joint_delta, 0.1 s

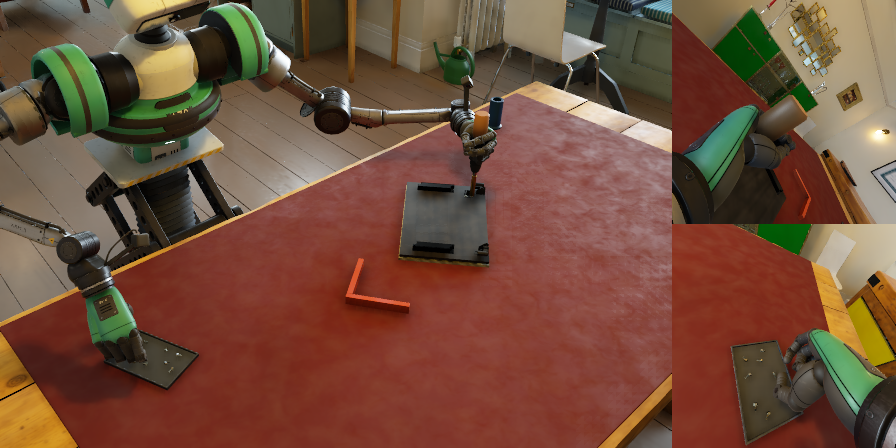R joints 29 82 -39 117 46 -47 69, 497 -331 799, 6 22 -97, 95 -30 -1, 6, tips 17 32 107, 18 62 107, 6 44 74, -10 41 66, -22 39 60. L joints 35 37 33 51 105 -83 4, 553 496 944, 28 -96 3, -96 -28 -2, 0, tips 14 -46 121, 23 -44 124, 5 -46 123, -9 -34 67, -21 -35 66. Torso joints 206. Base. Camera 1409 -653 1720, -62 54 -58, 66 75 0

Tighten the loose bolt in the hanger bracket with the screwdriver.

R500500500500500499500499t500500500i500500500m500500500r500500500l500500500 L501500500497500500498500t503480491i493516491m500511493r499497495l500496493 B500500500
